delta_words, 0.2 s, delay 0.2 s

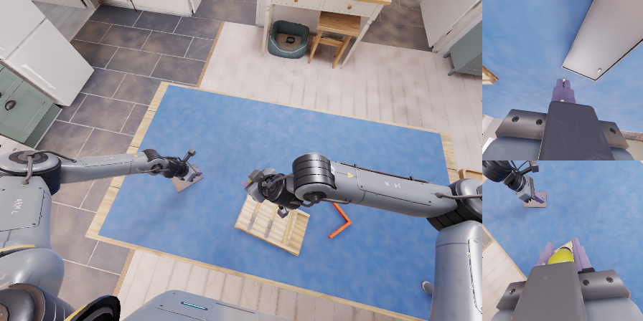R 31 598 159, -35 87 35, 70 0 71, 37. L -212 864 269, 33 93 17, -68 11 72, 2. Base. Camera 931, 0 93 36, 100 0 0

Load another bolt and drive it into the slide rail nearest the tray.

R up 1 close 37 L right 33 up 11 near 26 tipnear 4 ccw 26 tipright 12 close 2
